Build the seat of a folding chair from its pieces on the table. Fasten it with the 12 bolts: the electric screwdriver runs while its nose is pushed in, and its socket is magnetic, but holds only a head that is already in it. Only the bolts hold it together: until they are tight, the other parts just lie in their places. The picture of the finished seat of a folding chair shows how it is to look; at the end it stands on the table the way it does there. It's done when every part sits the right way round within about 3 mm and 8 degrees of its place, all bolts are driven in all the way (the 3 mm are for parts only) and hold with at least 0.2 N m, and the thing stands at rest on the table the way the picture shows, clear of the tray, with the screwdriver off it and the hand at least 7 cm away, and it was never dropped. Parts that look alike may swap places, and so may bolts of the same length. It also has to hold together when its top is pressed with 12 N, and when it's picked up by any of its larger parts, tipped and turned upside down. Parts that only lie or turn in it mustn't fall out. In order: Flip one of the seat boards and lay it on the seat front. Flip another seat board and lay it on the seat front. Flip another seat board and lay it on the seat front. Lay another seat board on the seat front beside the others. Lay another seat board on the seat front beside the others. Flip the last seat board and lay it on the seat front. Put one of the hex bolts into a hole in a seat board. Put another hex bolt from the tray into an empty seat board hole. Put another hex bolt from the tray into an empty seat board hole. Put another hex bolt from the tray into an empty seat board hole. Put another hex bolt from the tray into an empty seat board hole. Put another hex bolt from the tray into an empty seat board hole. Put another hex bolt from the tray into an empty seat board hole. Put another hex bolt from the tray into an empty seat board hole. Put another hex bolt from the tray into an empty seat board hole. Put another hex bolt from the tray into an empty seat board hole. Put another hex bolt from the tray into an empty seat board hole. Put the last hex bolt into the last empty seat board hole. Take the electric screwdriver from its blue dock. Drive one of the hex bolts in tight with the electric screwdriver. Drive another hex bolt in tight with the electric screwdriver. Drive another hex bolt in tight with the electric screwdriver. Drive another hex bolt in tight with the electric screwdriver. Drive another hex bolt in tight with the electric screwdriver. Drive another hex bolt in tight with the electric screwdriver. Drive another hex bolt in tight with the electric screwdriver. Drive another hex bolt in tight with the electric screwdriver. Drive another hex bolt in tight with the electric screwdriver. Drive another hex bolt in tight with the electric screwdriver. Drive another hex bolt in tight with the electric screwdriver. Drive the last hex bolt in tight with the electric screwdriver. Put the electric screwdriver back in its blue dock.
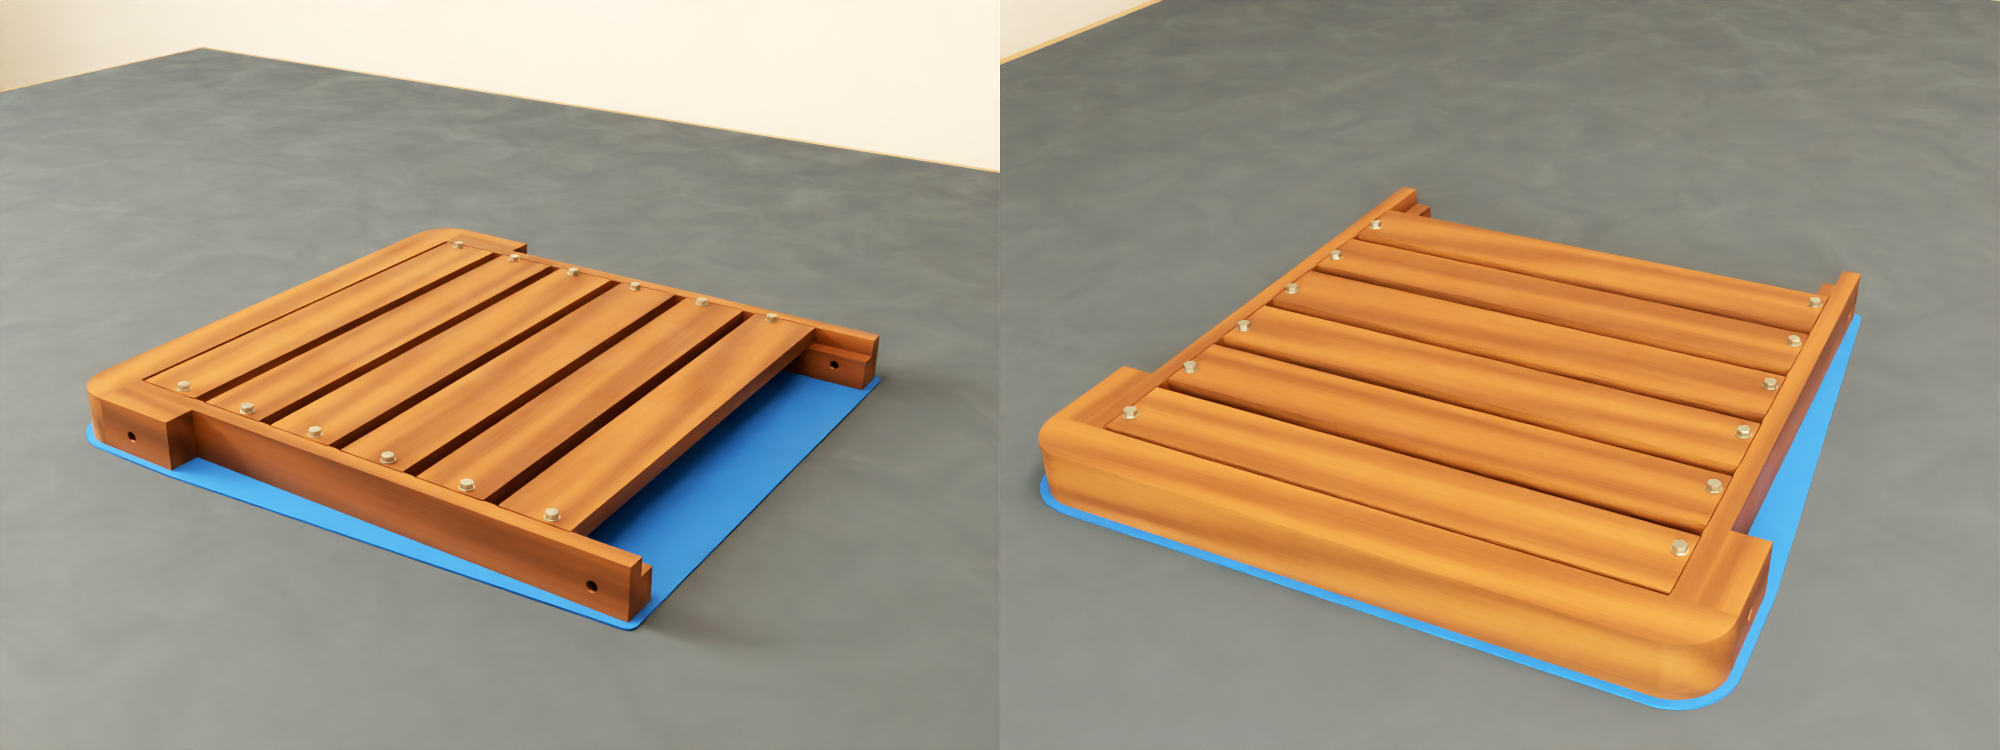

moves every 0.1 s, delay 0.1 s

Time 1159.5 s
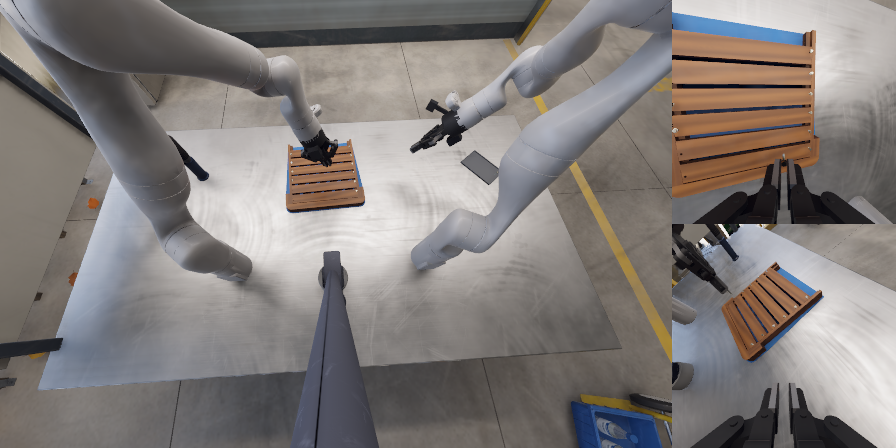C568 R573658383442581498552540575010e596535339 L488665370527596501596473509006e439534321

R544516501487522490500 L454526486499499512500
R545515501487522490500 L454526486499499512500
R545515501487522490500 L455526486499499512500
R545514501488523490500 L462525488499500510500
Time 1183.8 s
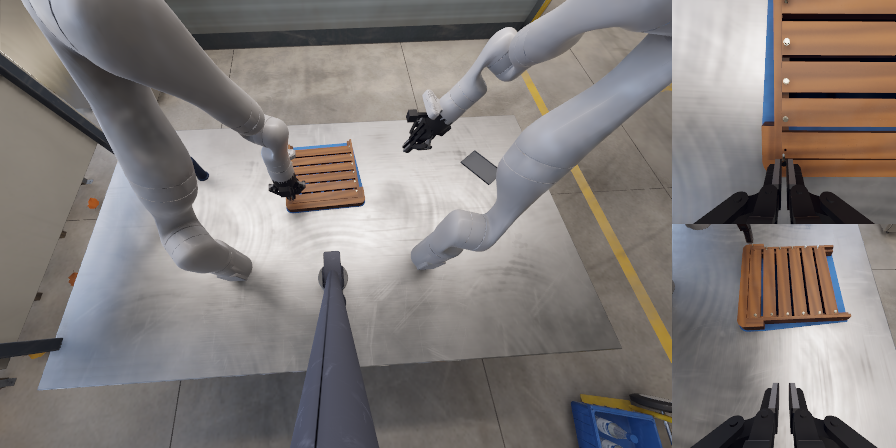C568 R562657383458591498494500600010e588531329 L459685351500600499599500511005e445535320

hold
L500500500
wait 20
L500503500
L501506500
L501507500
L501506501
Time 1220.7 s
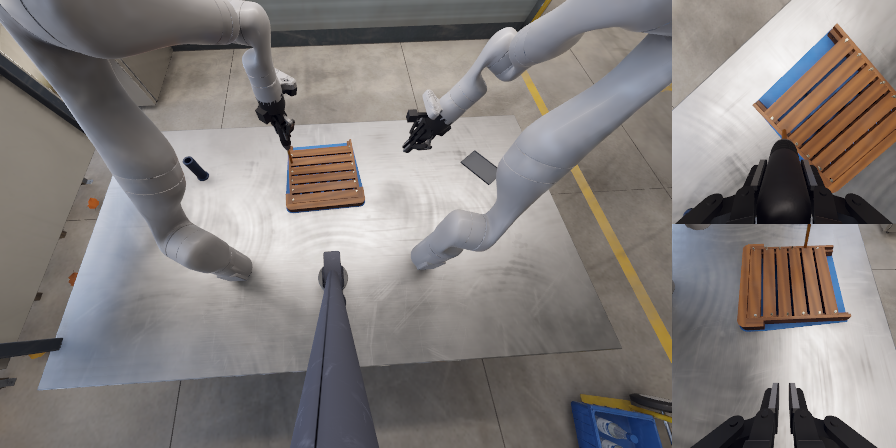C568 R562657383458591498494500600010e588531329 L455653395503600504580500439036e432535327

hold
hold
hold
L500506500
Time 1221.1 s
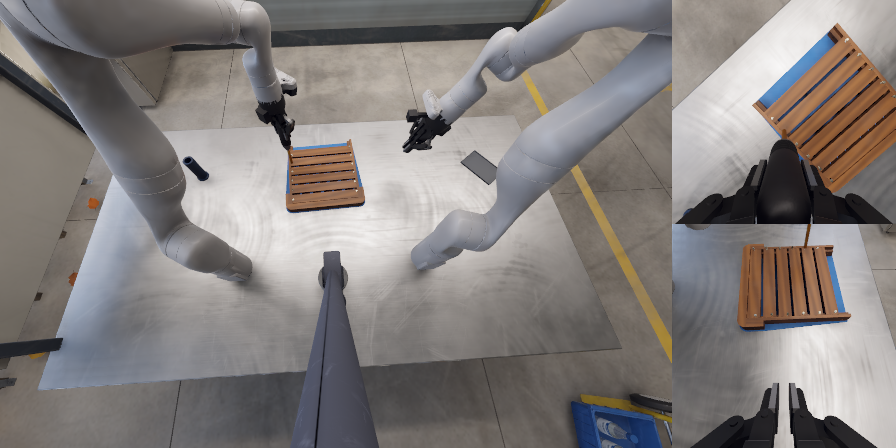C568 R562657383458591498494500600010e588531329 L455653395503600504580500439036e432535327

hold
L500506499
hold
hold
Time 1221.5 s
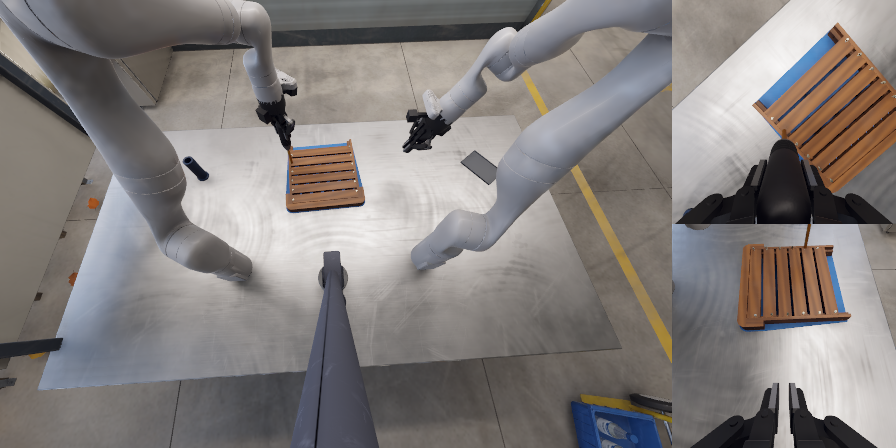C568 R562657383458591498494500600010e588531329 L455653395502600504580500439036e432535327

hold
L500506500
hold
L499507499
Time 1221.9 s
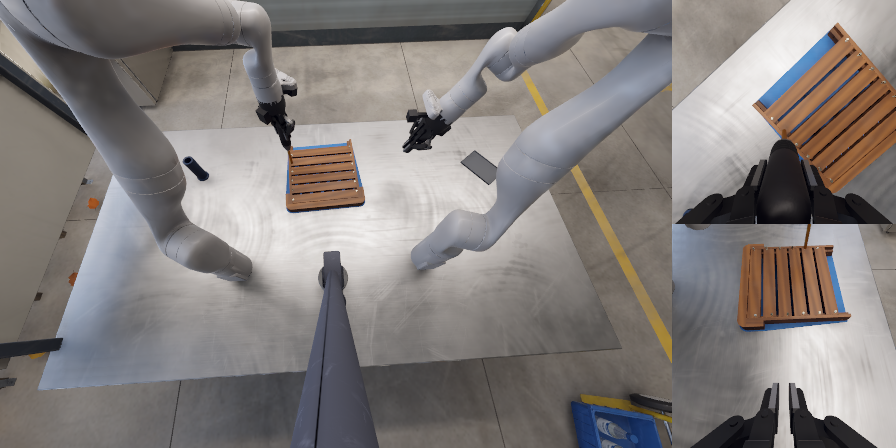C568 R562657383458591498494500600010e588531329 L455653395502600504580500439036e433535327

hold
hold
hold
hold
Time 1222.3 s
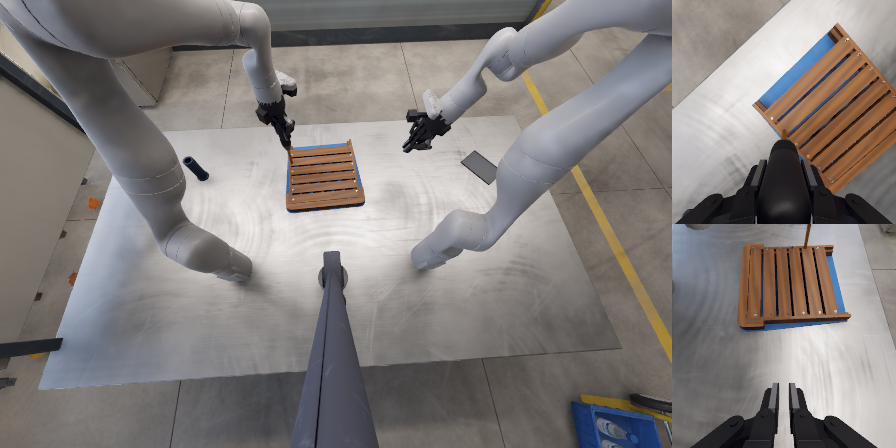C568 R562657383458591498494500600010e588531329 L455654395503600504580500439036e432534327

hold
hold
hold
L500506500
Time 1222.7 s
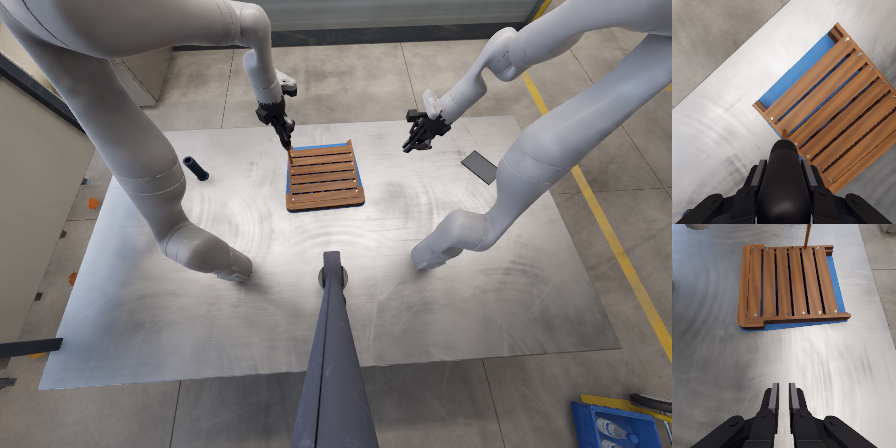C568 R562657383458591498494500600010e588531329 L455654395503600504580500439036e432534327

hold
hold
hold
hold
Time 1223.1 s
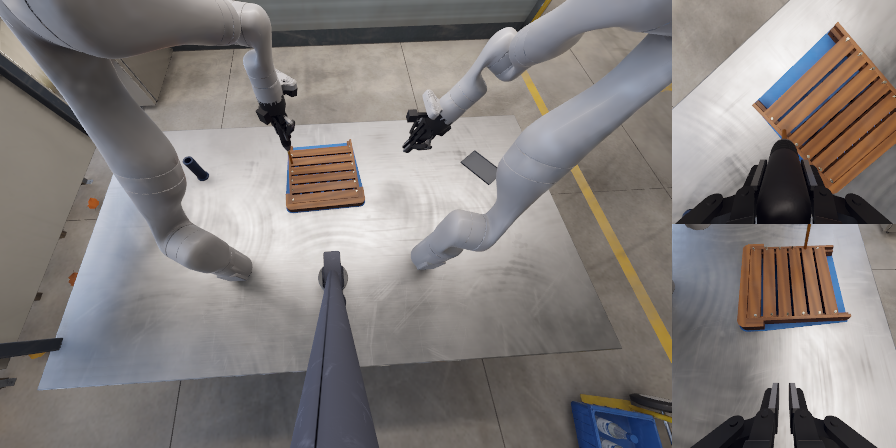C568 R562657383458591498494500600010e588531329 L455654395502600504580500439036e433535327

L500506499
hold
hold
hold
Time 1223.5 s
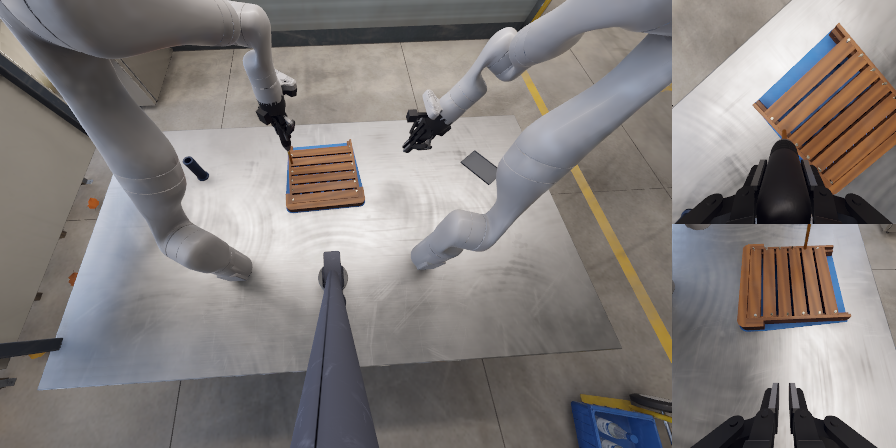C568 R562657383458591498494500600010e588531329 L455654395502600504580501440036e433535327

hold
hold
hold
hold
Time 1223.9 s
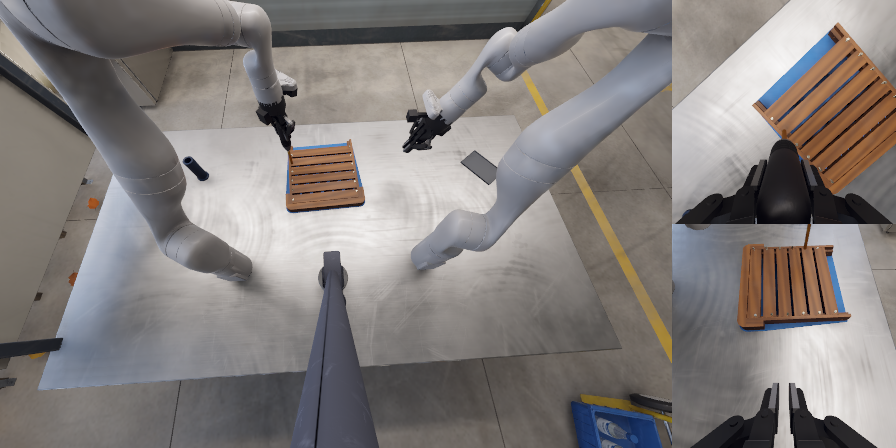C568 R562657383458591498494500600010e588531329 L455654395502600504580501439036e432535327

hold
L499505499
L499502499
L499499499
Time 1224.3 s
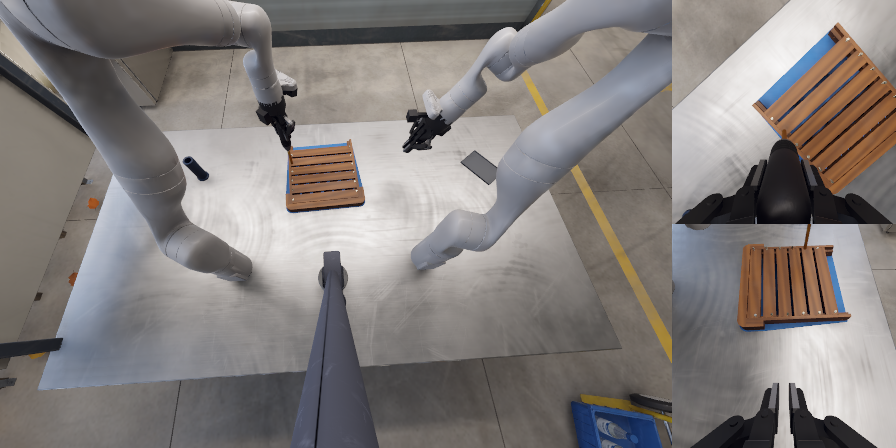C568 R562657383458591498494500600010e589531329 L455654395503600504580501439036e432534327

L499494498
L500490495
L501488486
L503490478
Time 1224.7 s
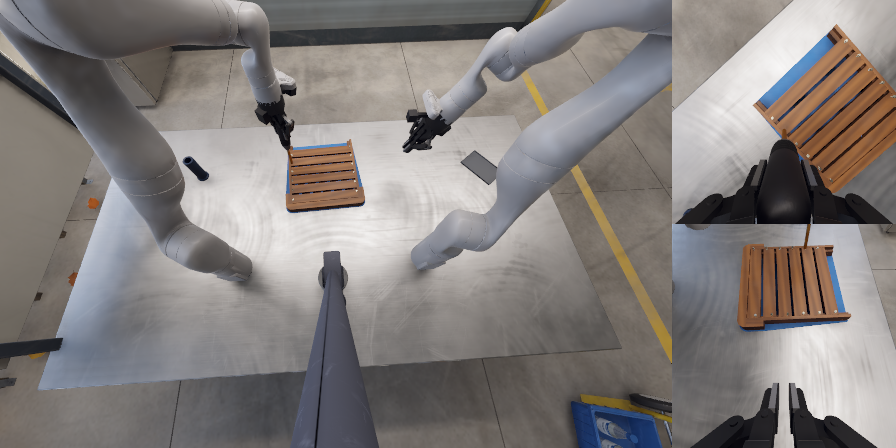C568 R562657383458591498494500600010e589531329 L455651394503600505580501439036e431533323

L503496475
L502497481
L501498489
hold
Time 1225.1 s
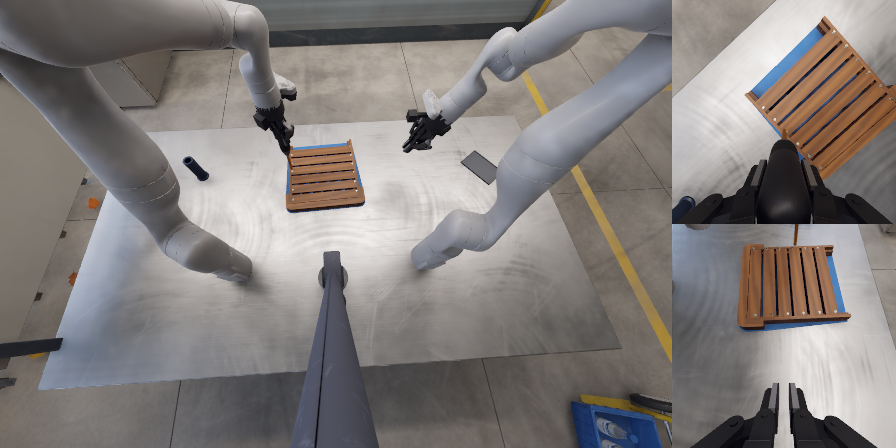C568 R562657383458591498494500600010e589531329 L456650385502600505580501439036e429531317

hold
hold
hold
hold
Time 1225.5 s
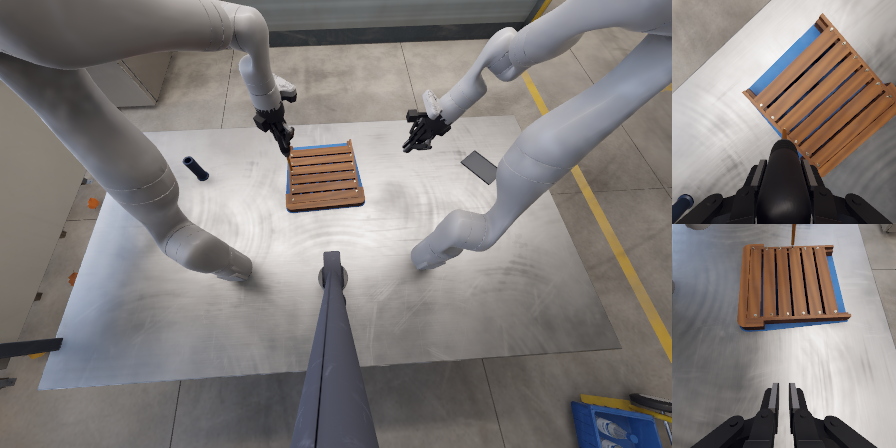C568 R562657383458591498494500600010e589531329 L456650384502600504580501439036e429531317

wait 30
L500500500
L500502500
L500504500
L501505500
L501505500
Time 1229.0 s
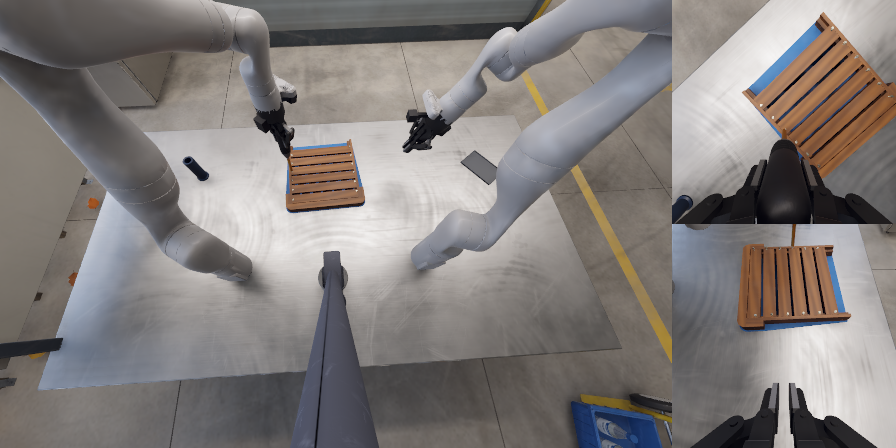C568 R562657383458591498494500600010e588531329 L456651385503600504580501439036e430531318

L500507499
L500507499
L499507499
L499507499
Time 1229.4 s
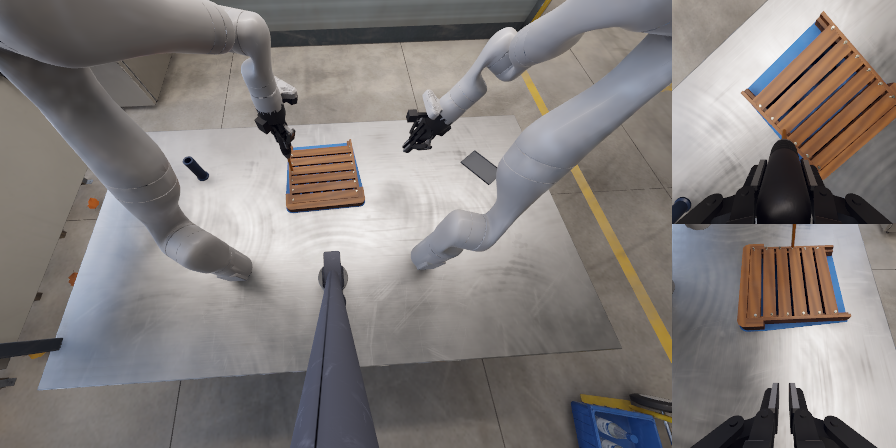C568 R562657383458591498494500600010e588531329 L456652385503600504580500439036e430531319

L500506499
hold
hold
hold
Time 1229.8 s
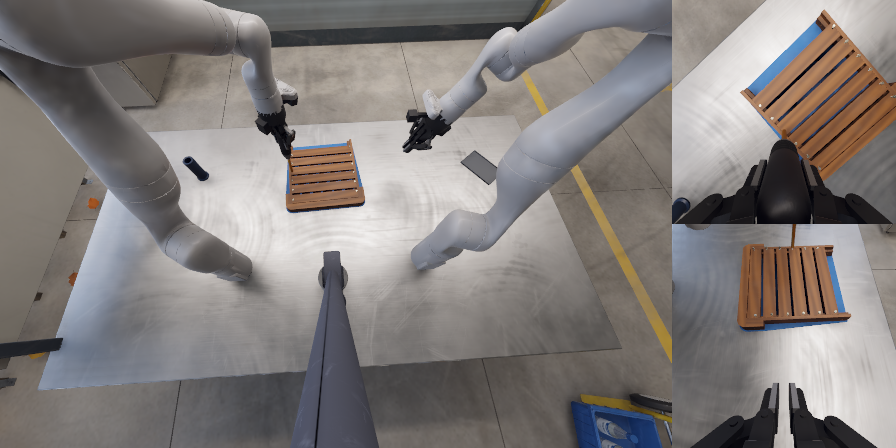C568 R562657383458591498494500600010e588531329 L456652385502600504580501439036e430531319

hold
L500506500
hold
hold
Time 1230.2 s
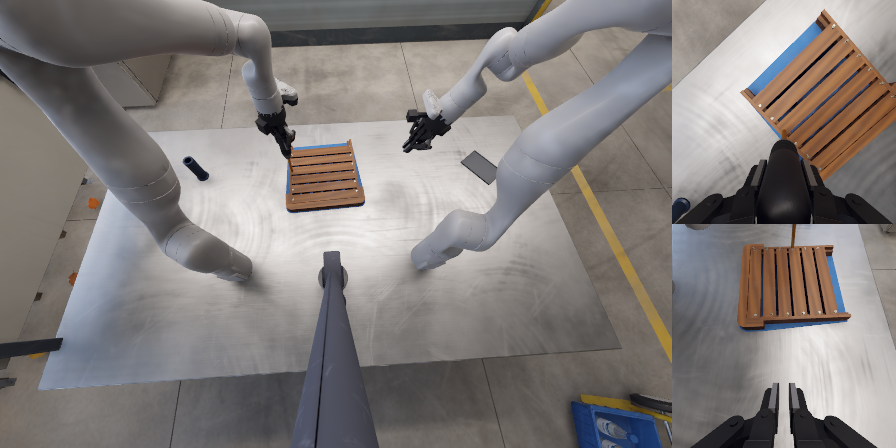C568 R562657383458591498494500600010e588531329 L456653385502600504580501439036e430531319

hold
hold
hold
hold
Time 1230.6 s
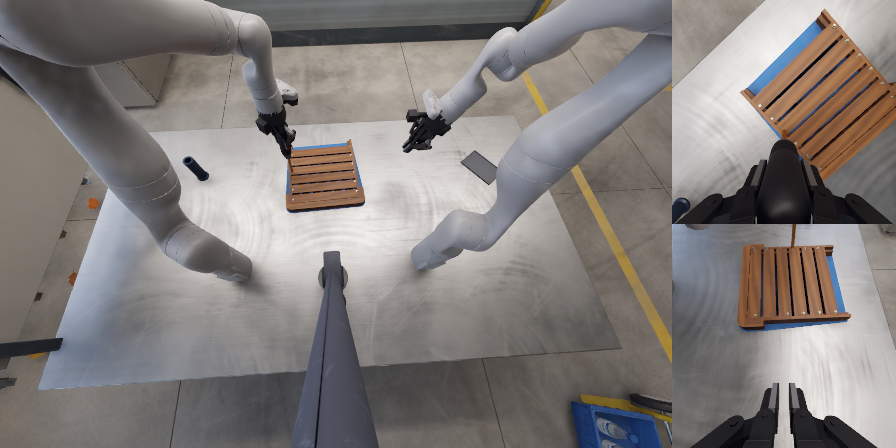C568 R562657383458591498494500600010e588531329 L456653385502600504580501439036e430531319

hold
L500506499
hold
hold
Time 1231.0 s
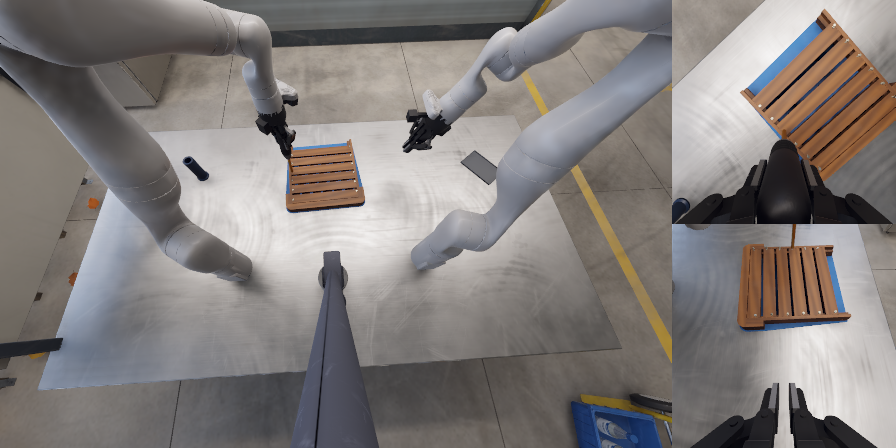C568 R562657383458591498494500600010e588531329 L456653385502600504580501439036e430531319

hold
hold
L499506499
hold
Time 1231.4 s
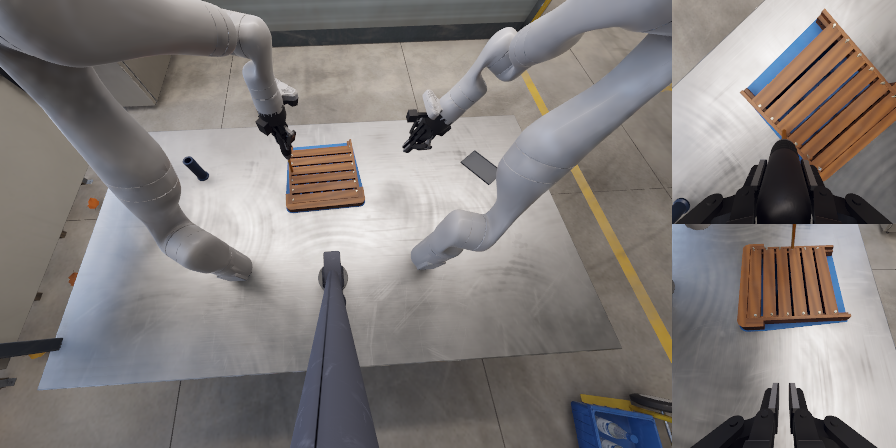C568 R562657383458591498494500600010e588531329 L456653385502600504580501439036e430531319

L500506499
hold
hold
hold
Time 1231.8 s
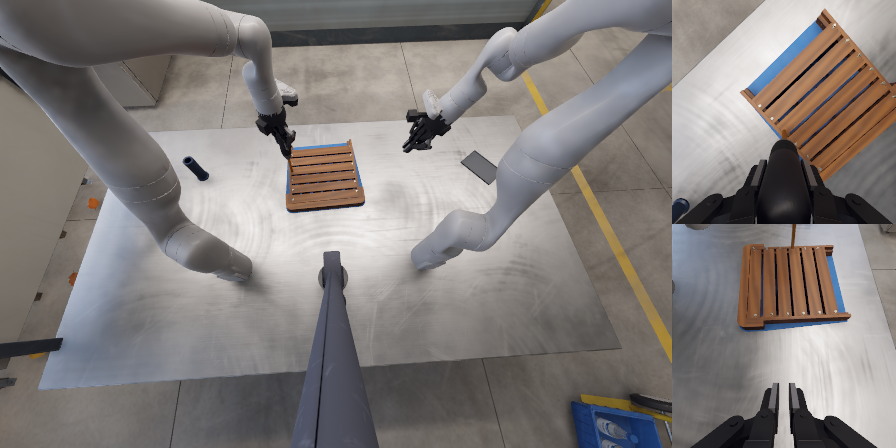C568 R562657383458591498494500600010e588531329 L456653385502600504580501439036e430531319

hold
hold
L499506500
hold
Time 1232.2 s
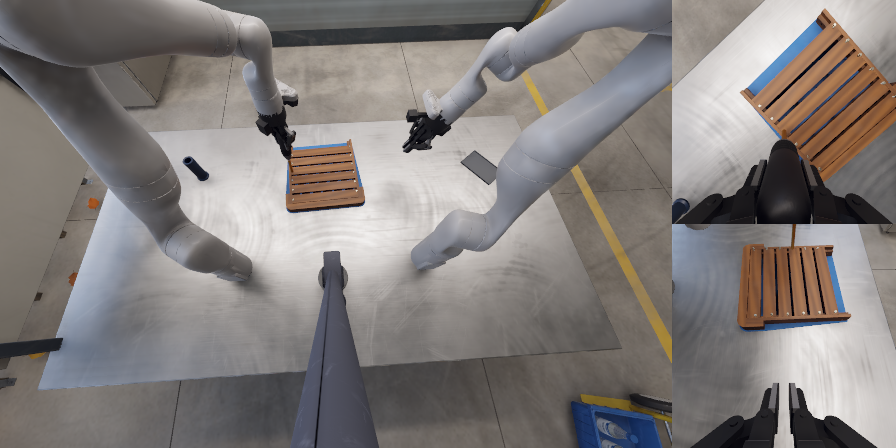C568 R562657383458591498494500600010e588531329 L456653385502600504580501439036e430531319

hold
L500506499
hold
hold
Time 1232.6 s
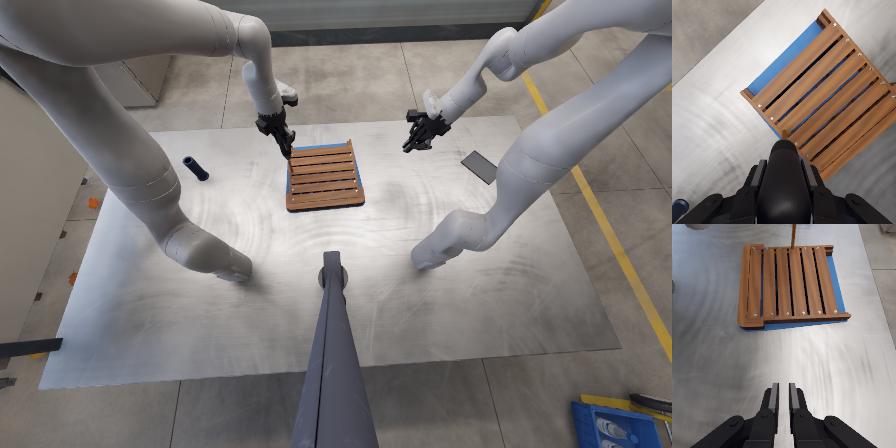C568 R562657383458591498494500600010e588531329 L456653385502600504580501439036e430532319

hold
L499506500
hold
L499506499
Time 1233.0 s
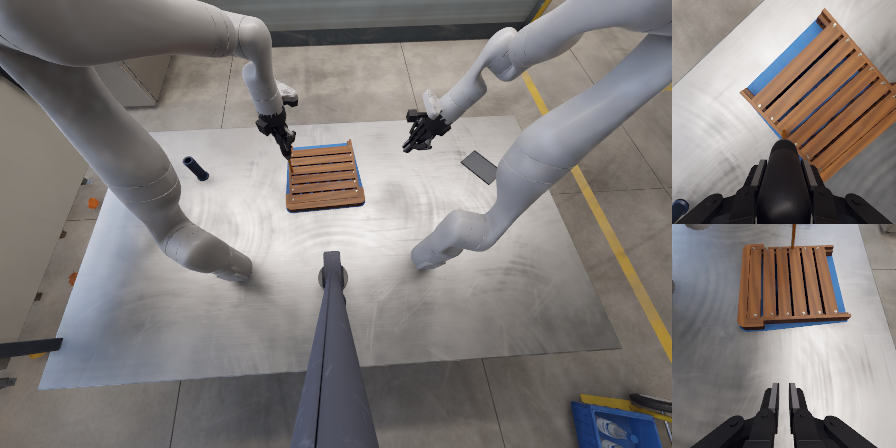C568 R562657383458591498494500600010e588531329 L456654385503600504580500439036e430532320

hold
L500506499
L500506499
L500507499
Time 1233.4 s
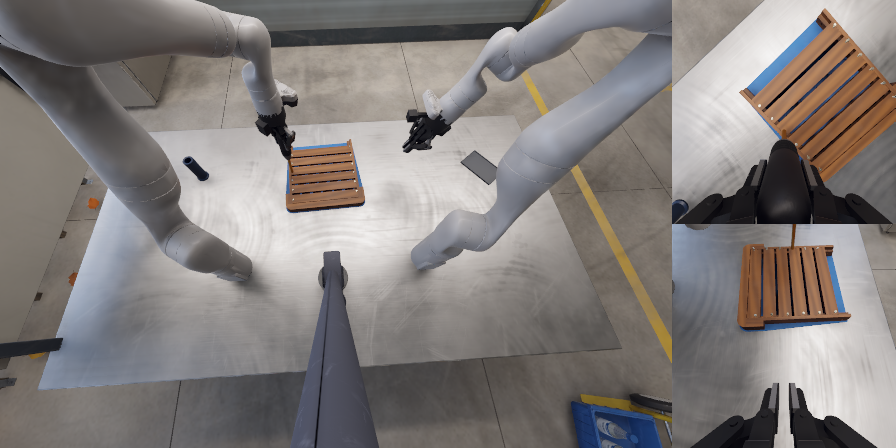C568 R562657383458591498494500600010e588531329 L456654385503600504580500439036e430532319

hold
hold
hold
hold
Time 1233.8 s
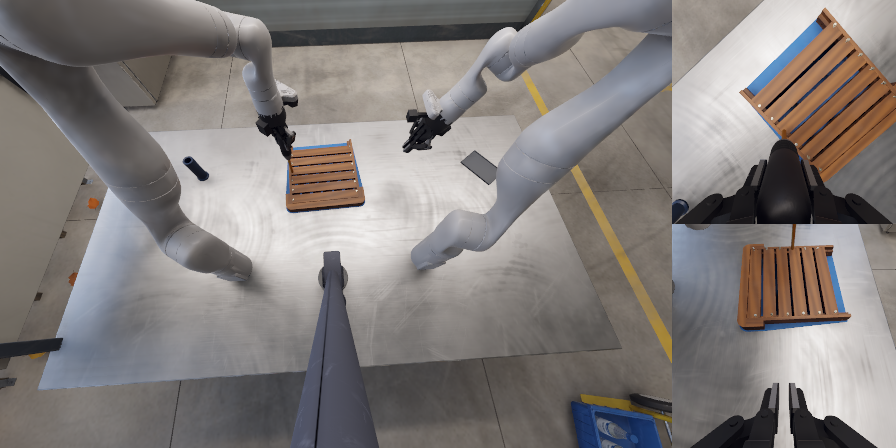C568 R562657383458591498494500600010e588531329 L456654385503600504580501439036e430532319

hold
hold
hold
hold
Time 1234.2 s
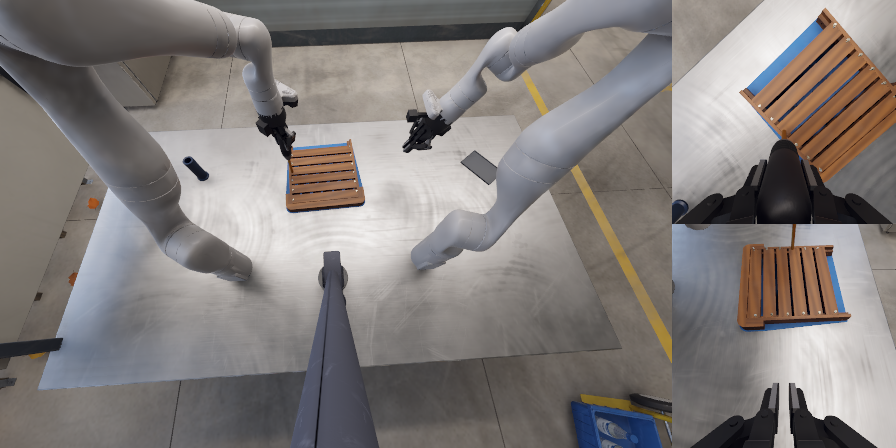C568 R562657383458591498494500600010e588531329 L456654385503600505580501440036e430531319

hold
hold
hold
hold
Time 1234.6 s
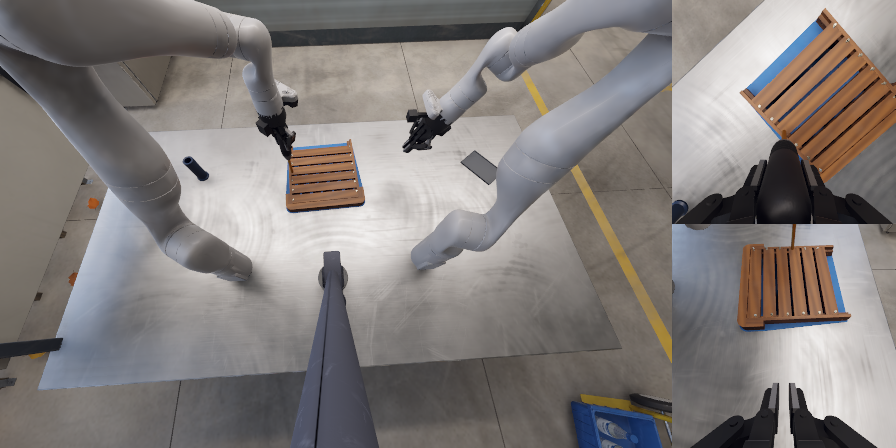C568 R562657383458591498494500600010e588531329 L456654385503600505580501439036e430532319

hold
hold
hold
hold
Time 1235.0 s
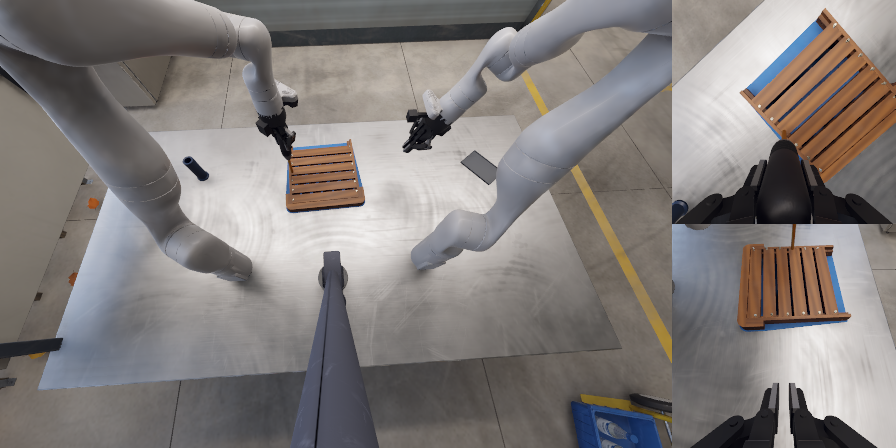C568 R562657383458591498494500600010e588531329 L456654385503600505580501439036e430532319

hold
hold
hold
hold
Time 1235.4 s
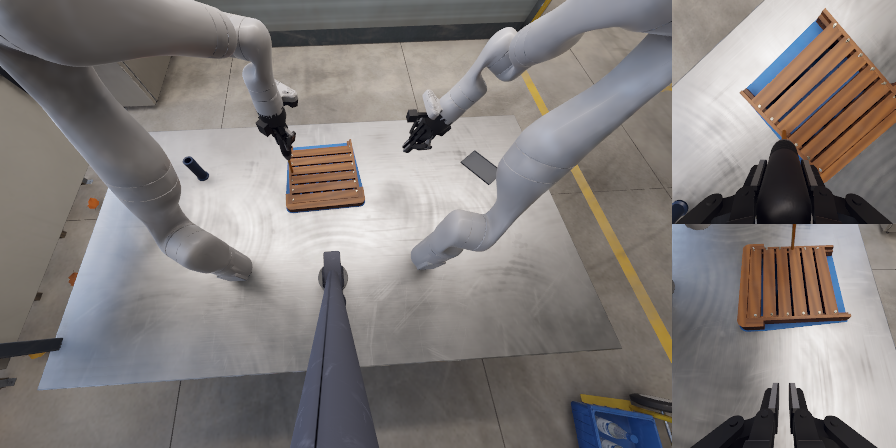C568 R562657383458591498494500600010e588531329 L456654385503600505580501439036e430532319

hold
hold
hold
hold
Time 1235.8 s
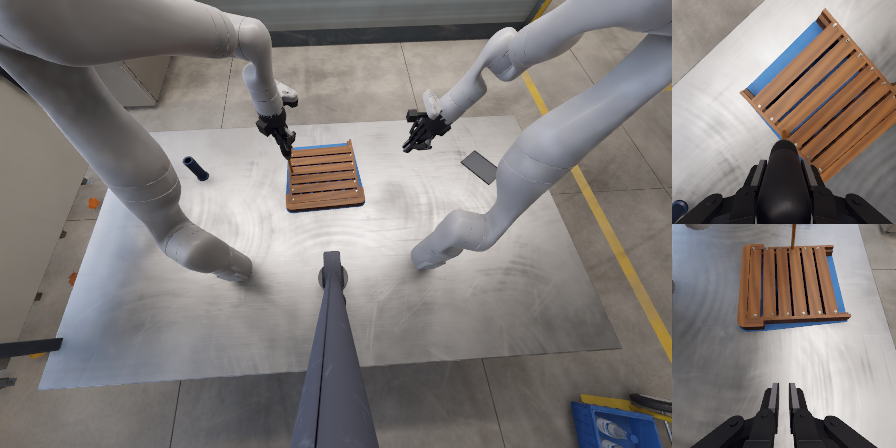C568 R562657383458591498494500600010e588531329 L456654385503600504580501439036e430532319

hold
hold
hold
hold
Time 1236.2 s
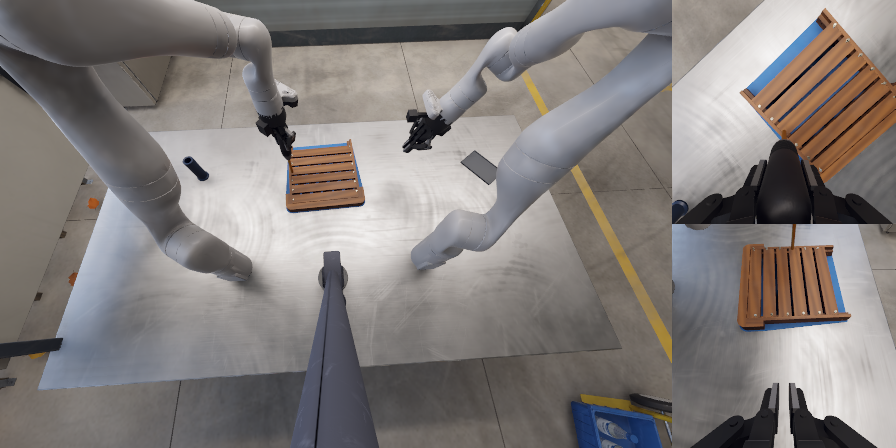C568 R562657383458591498494500600010e588531329 L456654385503600505580501439036e430532319

hold
hold
hold
hold
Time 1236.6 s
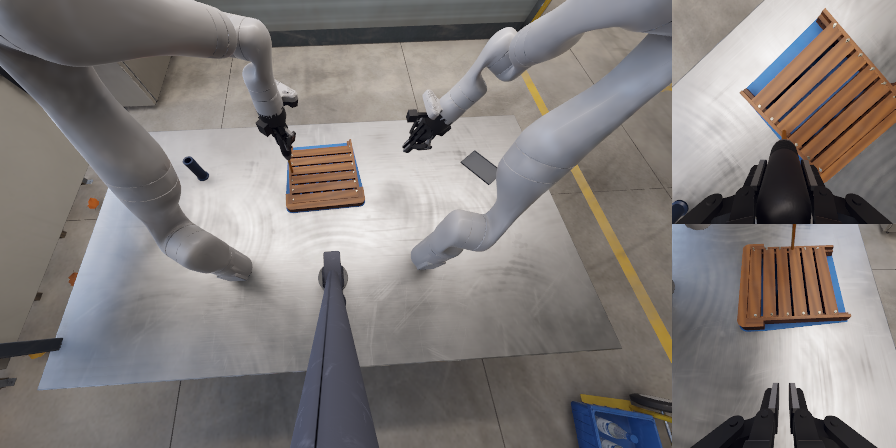C568 R562657383458591498494500600010e588531329 L456654385503600505580501439036e430532319

hold
hold
hold
hold
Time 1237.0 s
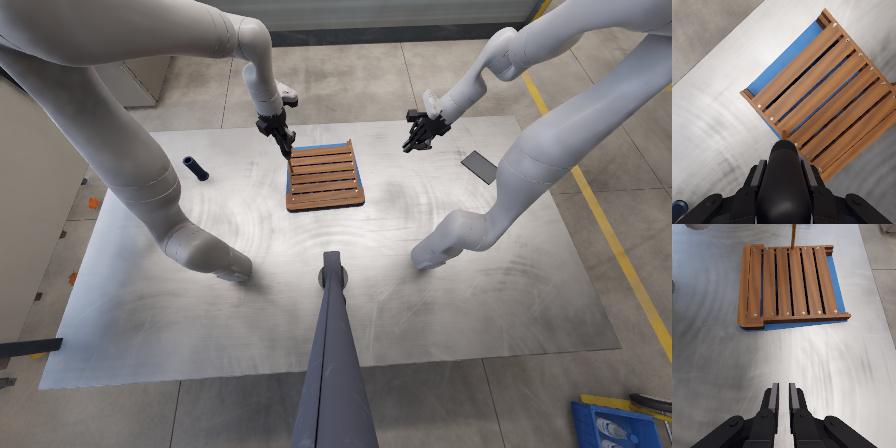C568 R562657383458591498494500600010e588531329 L456654385503600505580501439036e430532319

hold
L499505499
L499502499
L499499499
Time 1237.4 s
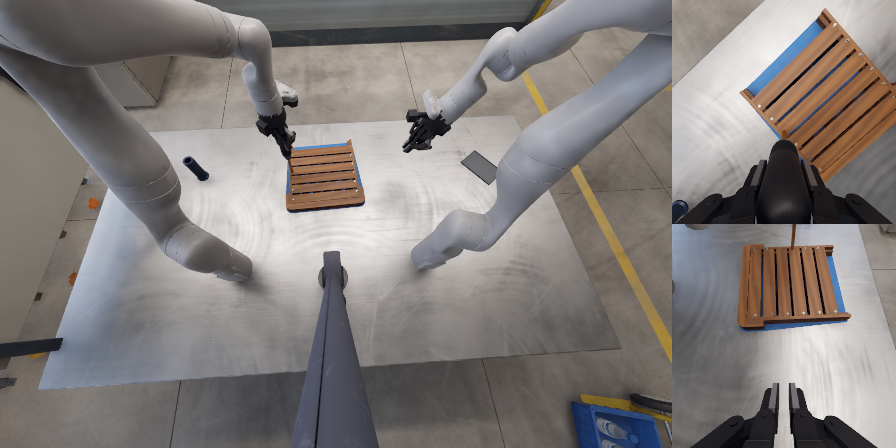C568 R562657383458591498494500600010e588531329 L456654385503600504580501439036e430531319

L499493498
L500490494
L502488484
L504491477
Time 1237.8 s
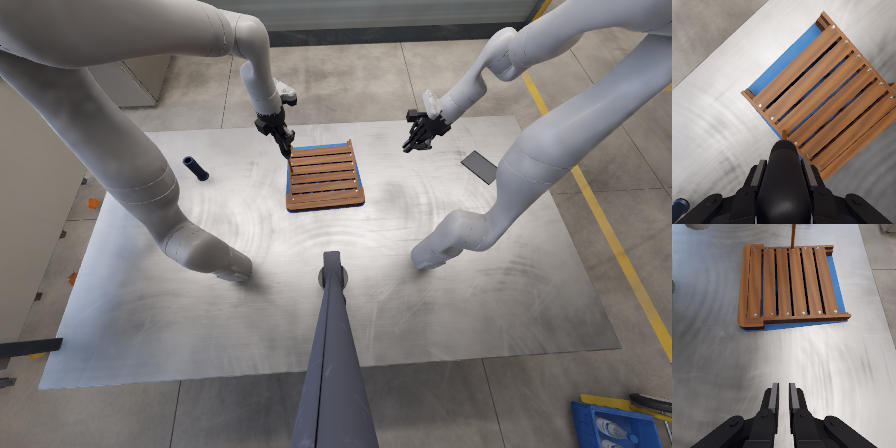C568 R562657383458591498494500600010e589531329 L456651383503600505580501439036e429530316

L503495475
L502497480
L501498489
hold
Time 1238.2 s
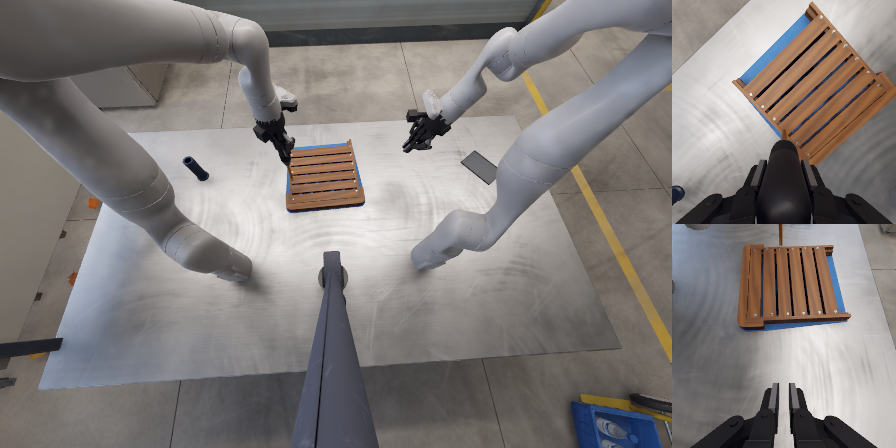C568 R562657383458591498494500600010e589531329 L457649374502600505580501439036e426529310

hold
hold
hold
hold
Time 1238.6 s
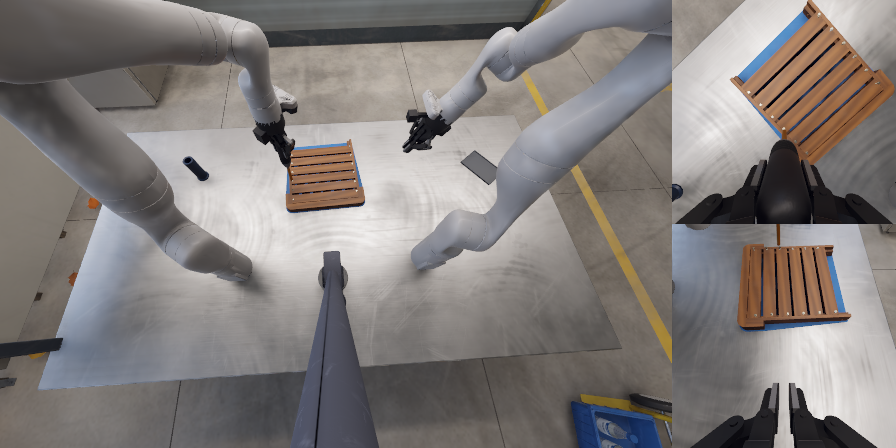C568 R562657383458591498494500600010e589531329 L457649373502600504580501439036e426528309

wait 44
L500501501
L500503502501500499500
L500505501
L500505501
L500505500
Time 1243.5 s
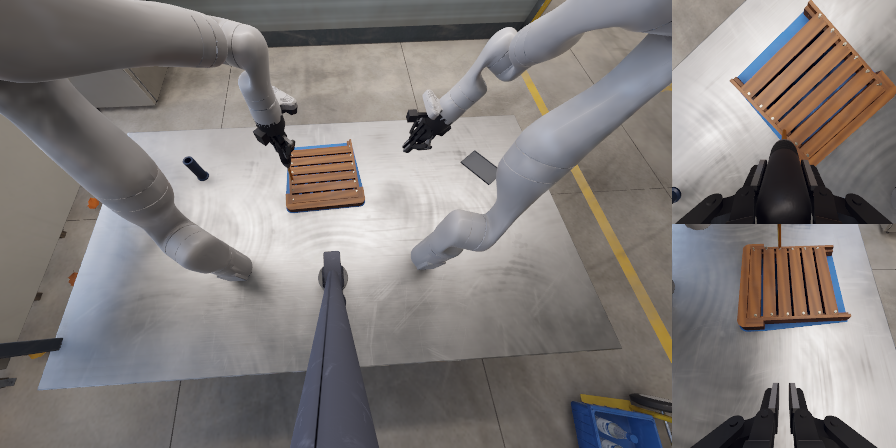C568 R562657383458591498494500600010e589531329 L457651374503600505580500439036e427529310

L500505500
L500505500
L500506500
L500506500
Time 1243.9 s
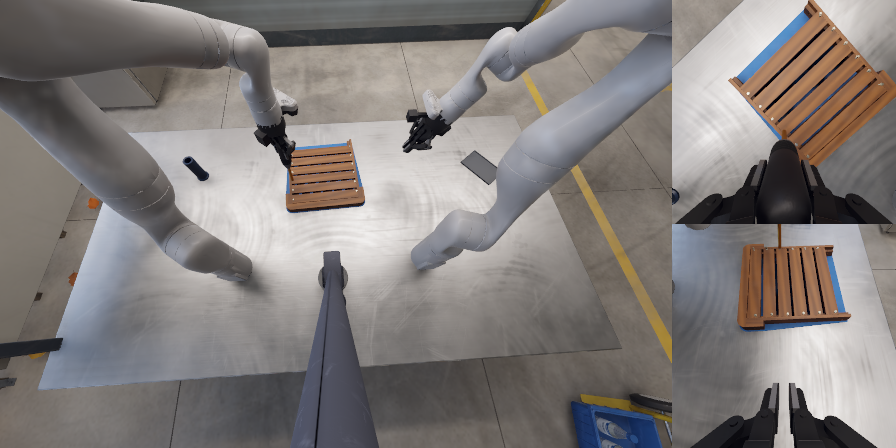C568 R562657383458591498494500600010e588531329 L457652374503600505580500439036e427529311

L500506500
hold
L500506500
hold
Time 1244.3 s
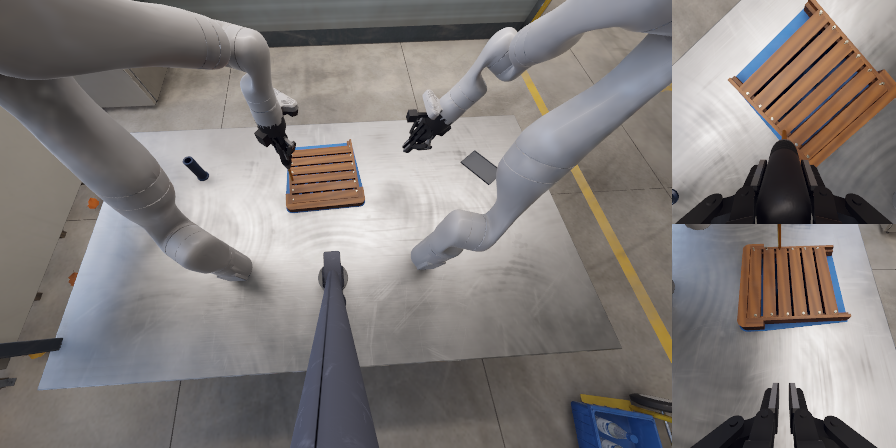C568 R562657383458591498494500600010e588531329 L457653374503600504580500439036e427529312

hold
hold
hold
hold
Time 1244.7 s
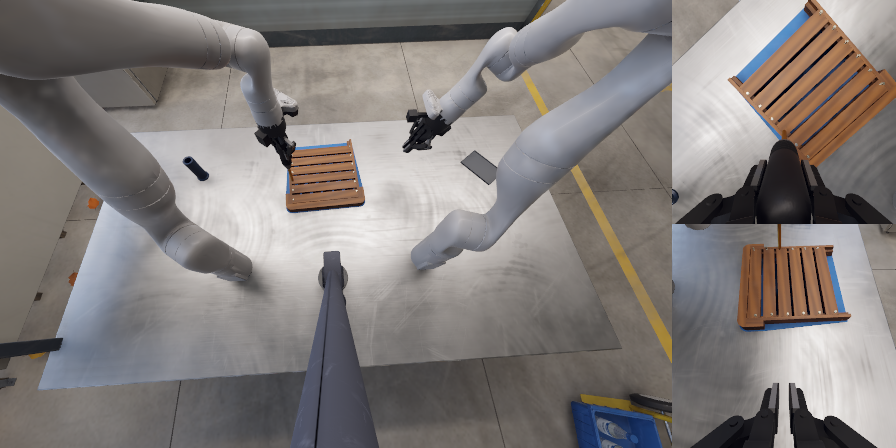C568 R562657383458591498494500600010e588531329 L457653374503600504580500439036e427529312

hold
L500506500
hold
hold
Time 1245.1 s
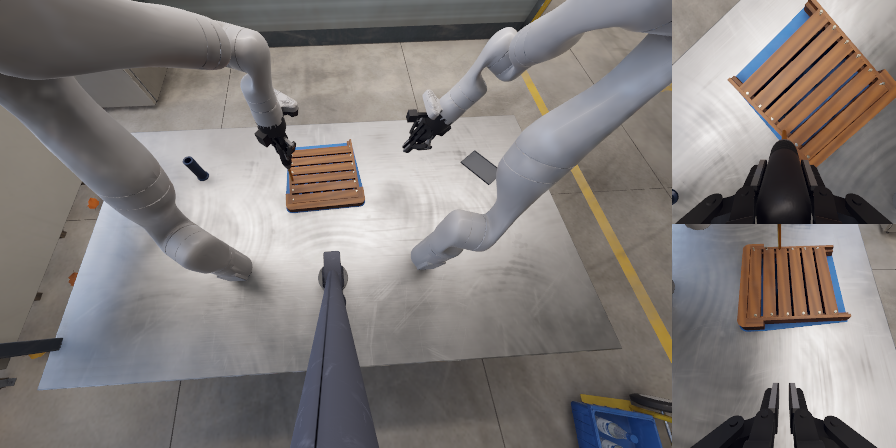C568 R562657383458591498494500600010e588531329 L457653374503600504580500439036e427529312

hold
L500506499
hold
hold
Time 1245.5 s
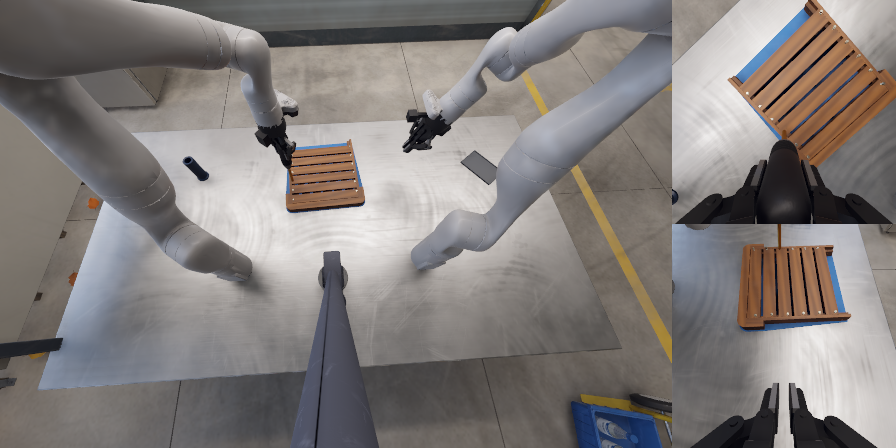C568 R562657383458591498494500600010e588531329 L457653374503600504580500439036e427529312

hold
hold
hold
hold
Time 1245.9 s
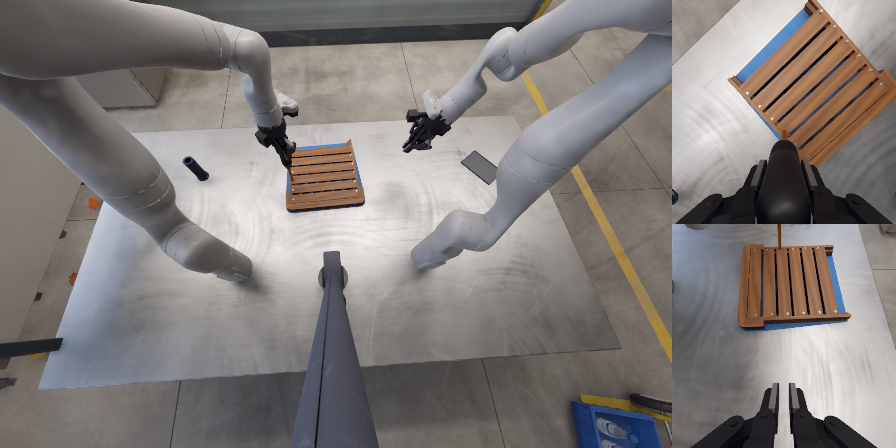C568 R562657383458591498494500600010e588531329 L457653374503600505580501439036e427529312

L499506499
hold
hold
hold
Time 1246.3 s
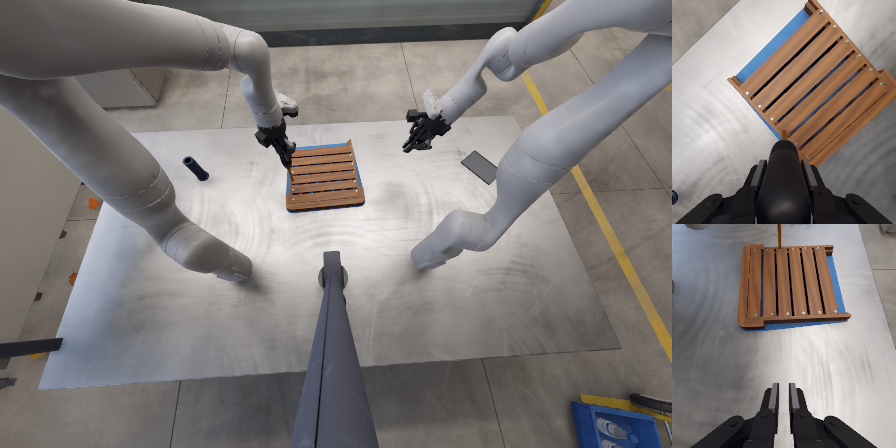C568 R562657383458591498494500600010e588531329 L457653374503600505580500439036e427529312

hold
hold
L500506500
hold
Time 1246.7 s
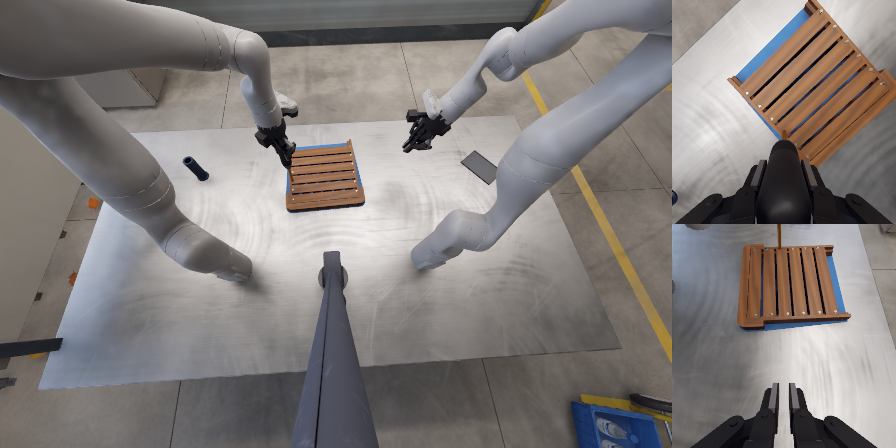C568 R562657383458591498494500600010e589531329 L457653374503600505580500439036e427529312

hold
hold
hold
hold
